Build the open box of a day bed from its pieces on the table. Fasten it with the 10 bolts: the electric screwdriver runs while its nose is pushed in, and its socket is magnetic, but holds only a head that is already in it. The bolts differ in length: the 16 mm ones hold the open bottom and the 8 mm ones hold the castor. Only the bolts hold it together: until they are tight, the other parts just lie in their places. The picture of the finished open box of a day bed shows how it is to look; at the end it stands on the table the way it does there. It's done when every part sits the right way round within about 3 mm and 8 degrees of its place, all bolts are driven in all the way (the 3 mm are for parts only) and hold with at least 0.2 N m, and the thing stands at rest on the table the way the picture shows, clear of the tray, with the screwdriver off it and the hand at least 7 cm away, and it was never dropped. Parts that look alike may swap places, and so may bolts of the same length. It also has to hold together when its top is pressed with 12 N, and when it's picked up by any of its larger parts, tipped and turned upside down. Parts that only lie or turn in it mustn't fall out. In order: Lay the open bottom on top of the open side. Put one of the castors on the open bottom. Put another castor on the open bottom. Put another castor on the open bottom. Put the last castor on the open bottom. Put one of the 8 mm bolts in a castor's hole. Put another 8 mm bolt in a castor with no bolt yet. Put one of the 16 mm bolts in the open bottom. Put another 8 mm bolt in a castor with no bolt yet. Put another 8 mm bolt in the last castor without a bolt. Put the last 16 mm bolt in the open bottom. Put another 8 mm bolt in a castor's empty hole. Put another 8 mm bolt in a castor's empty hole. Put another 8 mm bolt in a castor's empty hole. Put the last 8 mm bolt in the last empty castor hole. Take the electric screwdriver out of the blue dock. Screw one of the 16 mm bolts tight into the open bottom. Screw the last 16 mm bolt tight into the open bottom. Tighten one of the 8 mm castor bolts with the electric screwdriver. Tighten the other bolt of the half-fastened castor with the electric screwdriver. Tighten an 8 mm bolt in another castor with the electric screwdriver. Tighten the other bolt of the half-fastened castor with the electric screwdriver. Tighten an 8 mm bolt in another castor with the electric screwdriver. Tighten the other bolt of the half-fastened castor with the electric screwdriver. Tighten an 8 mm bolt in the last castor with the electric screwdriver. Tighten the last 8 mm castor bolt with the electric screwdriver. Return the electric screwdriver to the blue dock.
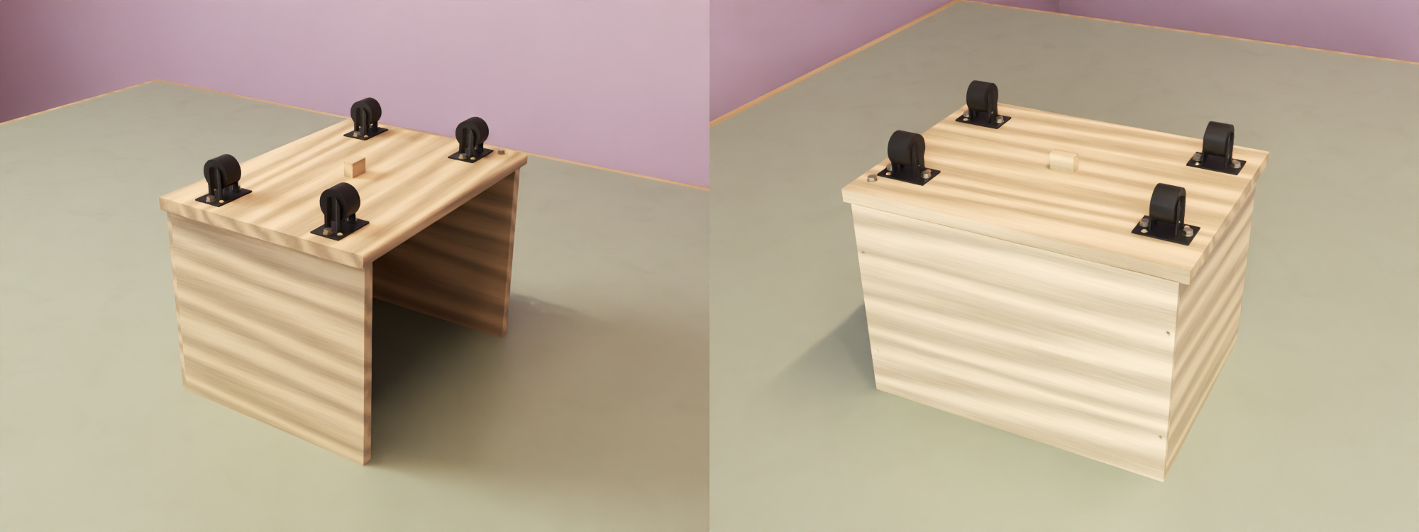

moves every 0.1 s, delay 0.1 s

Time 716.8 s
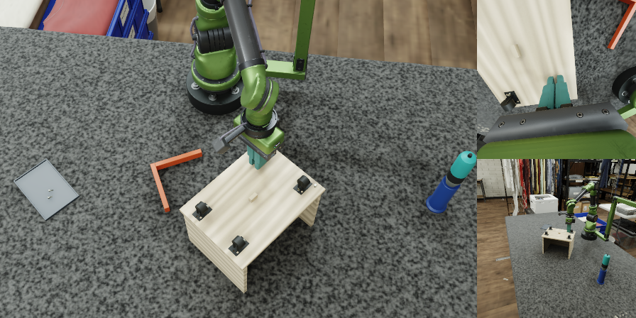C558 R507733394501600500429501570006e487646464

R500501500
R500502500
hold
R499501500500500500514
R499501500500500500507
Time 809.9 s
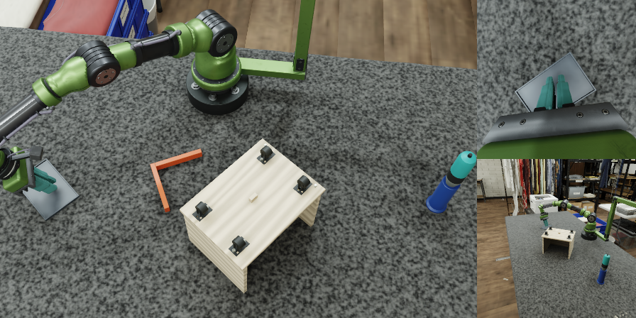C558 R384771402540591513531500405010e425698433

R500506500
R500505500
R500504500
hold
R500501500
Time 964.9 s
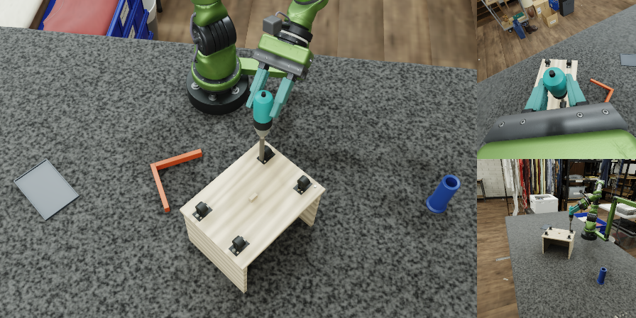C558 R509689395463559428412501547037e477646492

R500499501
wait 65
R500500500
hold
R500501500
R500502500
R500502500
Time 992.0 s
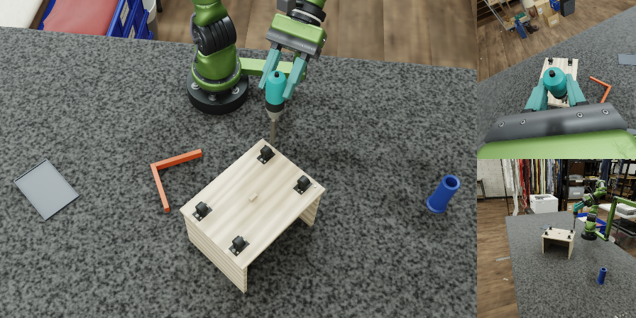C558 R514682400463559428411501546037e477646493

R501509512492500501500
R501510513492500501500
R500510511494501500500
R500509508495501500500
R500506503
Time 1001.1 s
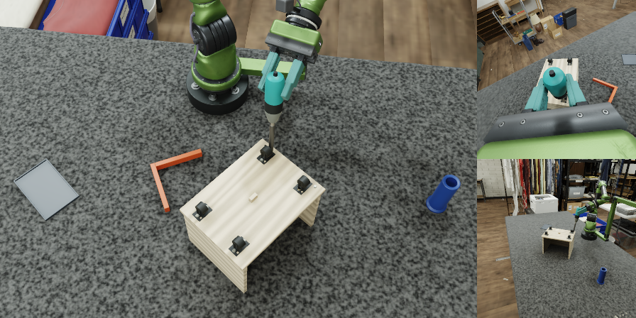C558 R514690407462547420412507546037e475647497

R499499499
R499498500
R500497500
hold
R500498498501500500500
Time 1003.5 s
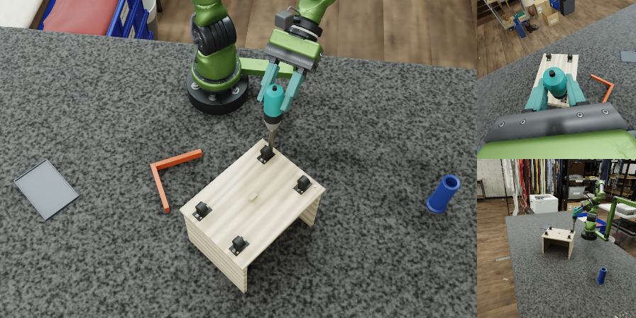C558 R514691400463559428411501546037e478646492

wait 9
R499505500
hold
R499506500
hold
hold
hold
R499507499
hold
R499508500
hold
hold
hold
R500509499
hold
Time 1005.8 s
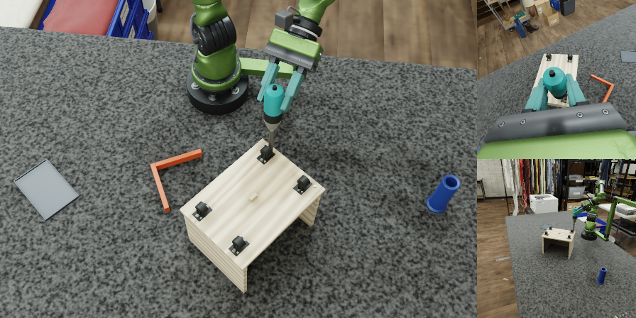C558 R514691400463558428411501546037e477646493

hold
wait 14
R499507499
R499505499
R499502499
R499499500
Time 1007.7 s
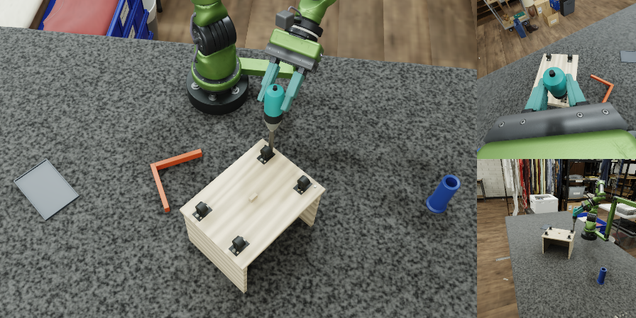C558 R514691400463559428411500546037e478646492

R499498500
R499498500
hold
hold
R500501500
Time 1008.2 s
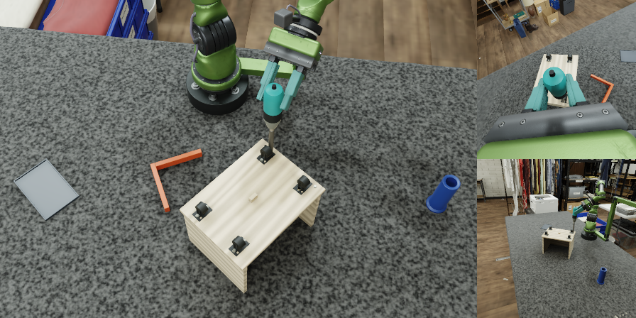C558 R513690400463559428411501546037e477646493

hold
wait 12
R500499500
R500498500
R500497500
hold
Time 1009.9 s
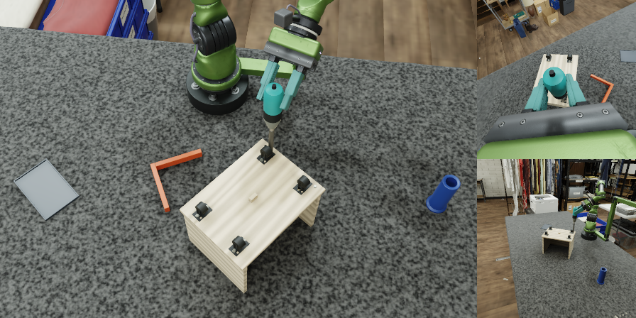C558 R513690400463559428411501546037e477646493

hold
R500499500
R500500500
R500502500
R500503500
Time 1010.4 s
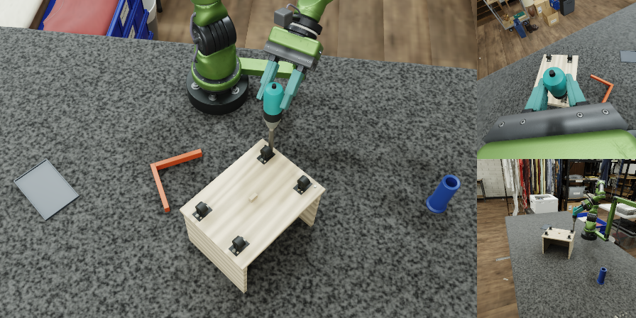C558 R513689400463559428411501546037e477646493

R500504501
R500505500
R500505500
R500506499
R499506499
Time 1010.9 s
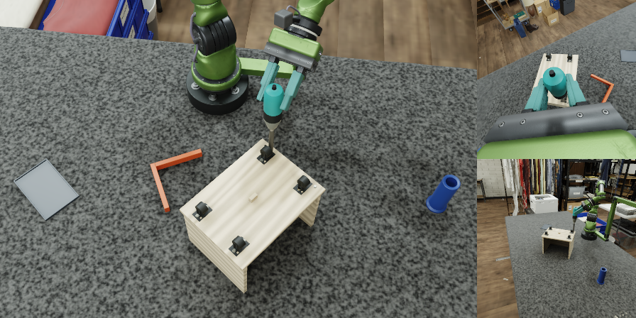C558 R513690400463559428411501546037e477646493

hold
hold
hold
hold
hold
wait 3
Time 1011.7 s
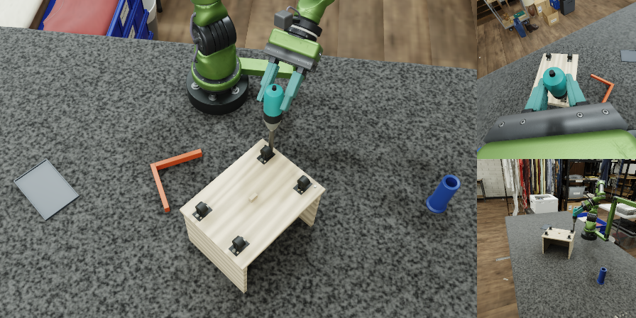C558 R513691400463559428411501546037e477646493

hold
hold
hold
hold
hold
hold
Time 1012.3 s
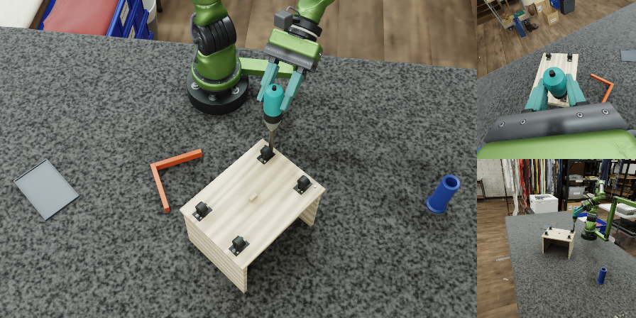C558 R513691400463559429411501546037e477646493

hold
R500504499
hold
hold
hold
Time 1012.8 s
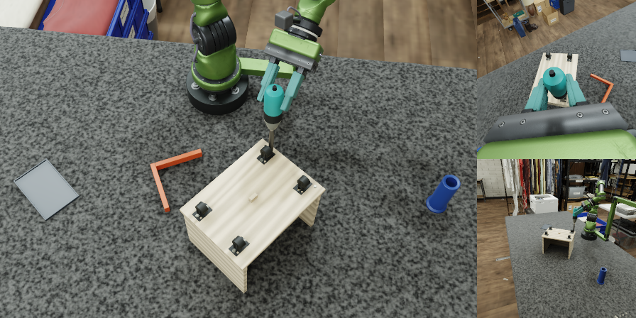C558 R514691400463559428411500546037e478646492

R499505499
hold
hold
R499506498
hold
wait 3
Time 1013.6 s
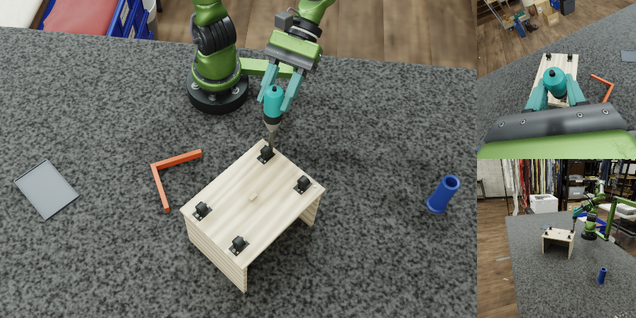C558 R514691400463559428411501546037e478646493

hold
hold
hold
hold
hold
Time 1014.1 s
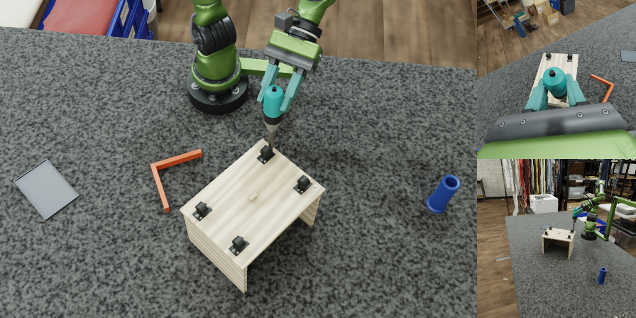C558 R513692400463559428411501546037e478646492

hold
hold
hold
hold
hold
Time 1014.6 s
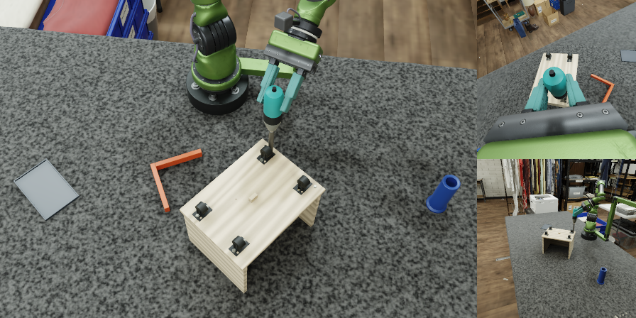C558 R513692400463559428411501546037e478646492

hold
hold
hold
hold
hold
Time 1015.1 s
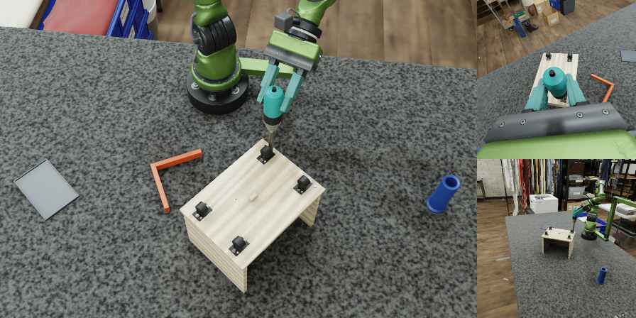C558 R513692400463559428411501546037e478646492

hold
hold
hold
hold
R500501500
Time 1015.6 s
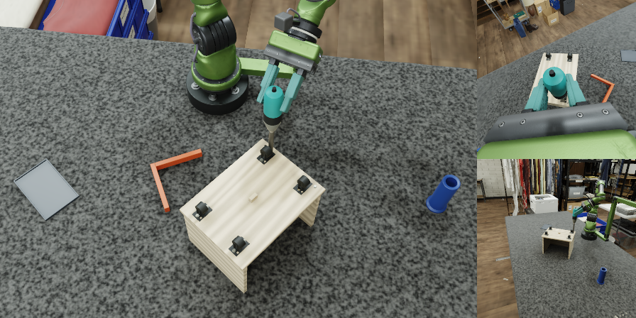C558 R513692400463559428411501546037e478646492

R499500500
R499500500
R500502499
R500504500
R500505500
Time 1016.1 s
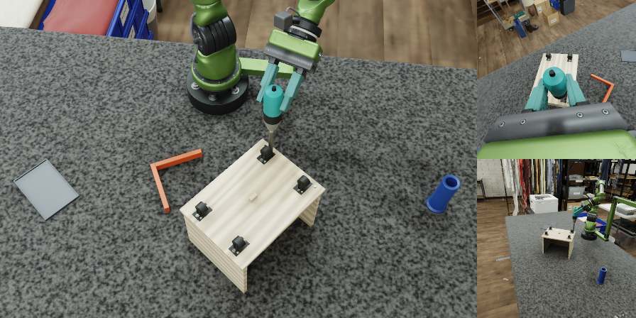C558 R513691400463559428411501546037e478646493

R500505500
hold
hold
hold
hold
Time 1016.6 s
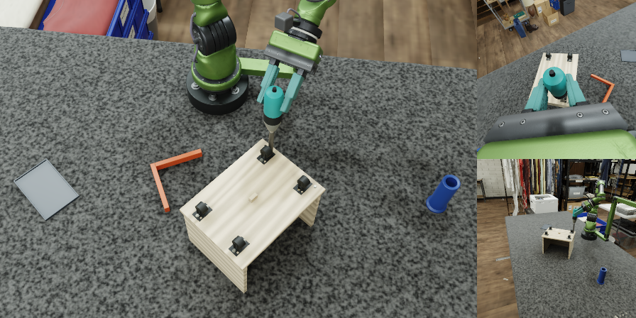C558 R514692400463559428411501546037e478646492

hold
hold
hold
hold
hold
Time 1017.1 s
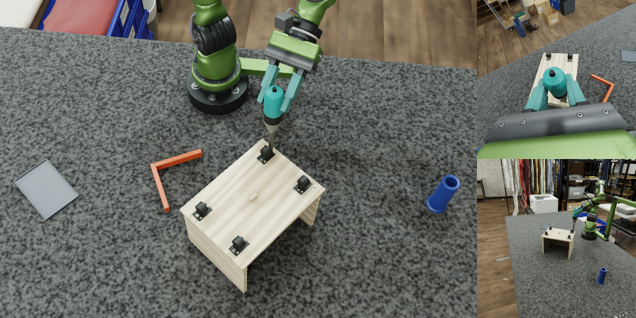C558 R514692400463559428411501546037e478646492

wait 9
R499502500
R500500499
R500499499500500500500
R500500499500498500500
R500499499
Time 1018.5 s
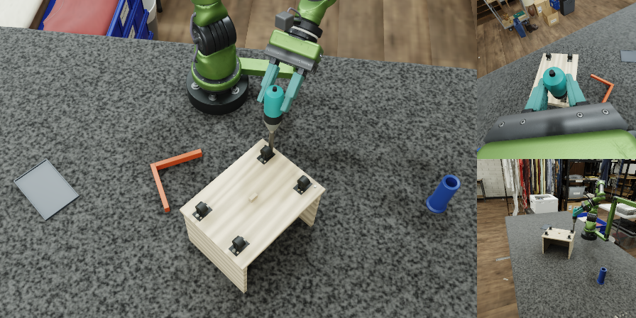C558 R514691400463559428411500546037e478646492

R500497500500498500500
R500495500
R500493501
R500494501
hold
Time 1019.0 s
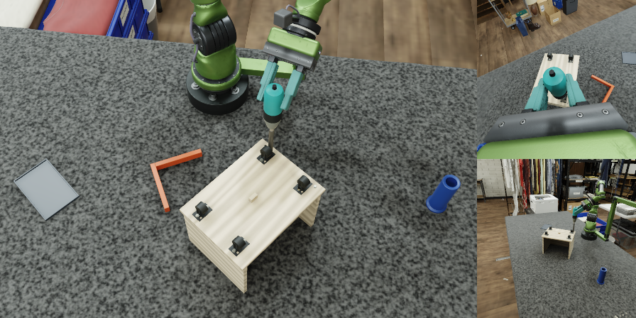C558 R514690400465559427410500544037e477646494

hold
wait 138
R500497501
R500494501
R503489500
R506483497
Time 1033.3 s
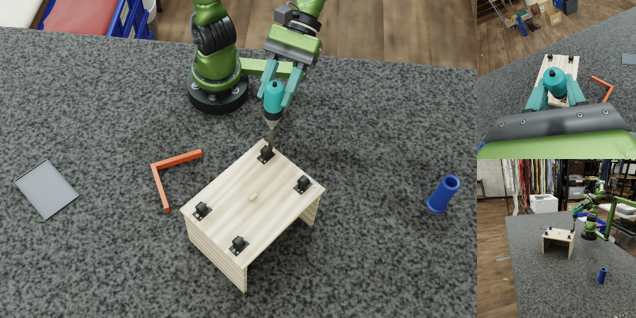C558 R514688400465559427410500543037e477646494

R512482488499501500500
R521487477499502500500
R528494470500502500500
R532499466500502500500
R529500469
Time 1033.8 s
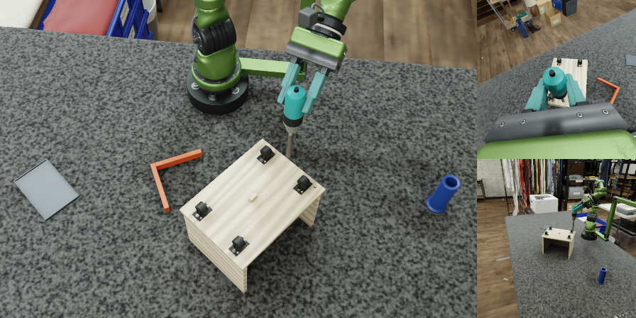C558 R524682390463559429411500546037e484645483

R522500478
R513499488
R506499495
hold
hold
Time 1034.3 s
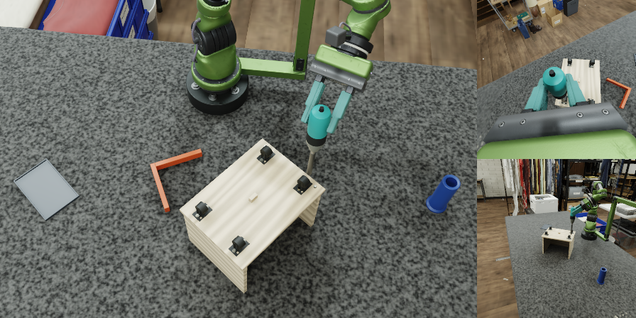C558 R532682381463559429412500547037e492646469

hold
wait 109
R501500501499500500500
R504504504497500502500
R508508507496500505500
R511512509495500506500
